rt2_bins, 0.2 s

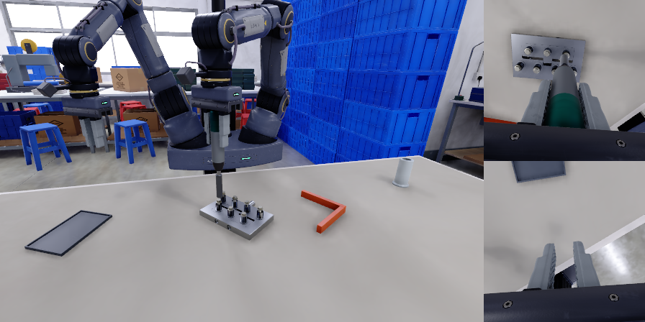R 332 -400 174, 0 -1 -100, -50 -87 1, 20. L 494 -91 207, 0 0 -100, -78 -62 0, 30. Base. Camera 1046 -164 369, -91 22 -36, 23 97 0

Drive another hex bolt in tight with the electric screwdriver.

0 128 128 128 128 128 128 210 126 127 126 128 128 128 255 128 128 128
